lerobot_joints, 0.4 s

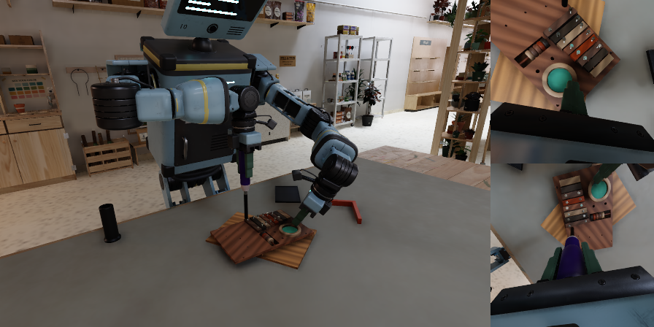R joints 107 21 -91 113 -94 89 5, 384 -35 198, 0 0 -100, 100 -5 0, 34. L joints 82 14 -76 56 94 -91 -112, 490 75 44, -46 -27 -85, -50 86 0, 0. Torso joints 457. Base. Camera 1022 -445 472, -80 51 -31, 55 83 -3
{"right_j1.pos": 106.8, "right_j2.pos": 20.8, "right_j3.pos": -91.4, "right_j4.pos": 113.1, "right_j5.pos": -94.2, "right_j6.pos": 88.9, "right_j7.pos": 5.5, "right_grip.pos": 31, "left_j1.pos": 82.2, "left_j2.pos": 14.3, "left_j3.pos": -76.1, "left_j4.pos": 56.0, "left_j5.pos": 94.1, "left_j6.pos": -91.4, "left_j7.pos": -111.5, "left_grip.pos": 0, "t1.pos": 457.1, "forward.pos": 0.0, "left.pos": 0.0, "turn_left.pos": 0.0}

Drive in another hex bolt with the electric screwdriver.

{"right_j1.pos": 106.7, "right_j2.pos": 21.0, "right_j3.pos": -91.4, "right_j4.pos": 114.7, "right_j5.pos": -94.2, "right_j6.pos": 89.1, "right_j7.pos": 6.8, "right_grip.pos": 18, "left_j1.pos": 81.8, "left_j2.pos": 14.1, "left_j3.pos": -76.4, "left_j4.pos": 55.5, "left_j5.pos": 93.5, "left_j6.pos": -90.8, "left_j7.pos": -111.8, "left_grip.pos": 0, "t1.pos": 456.6, "forward.pos": -0.1, "left.pos": -0.1, "turn_left.pos": 0.0}
